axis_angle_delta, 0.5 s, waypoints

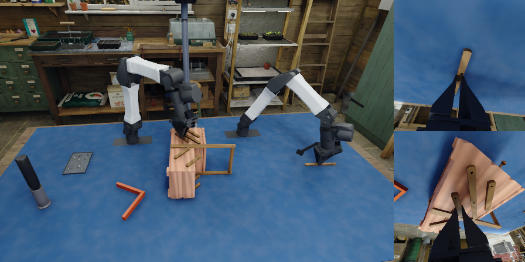R 291 -62 175, 27 20 -94, -60 80 0, 10. L 359 577 16, 3 34 -94, -100 9 0, 11. Camera 1113 -134 744, -82 14 -55, 15 99 2

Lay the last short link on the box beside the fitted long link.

right position: 0.0 0.0 -0.6; rotation: -0.61 0.79 0.00 0.8; gripper: 0.6
left position: 0.0 0.0 0.0; rotation: -0.70 0.58 0.41 0.9; gripper: 0.7
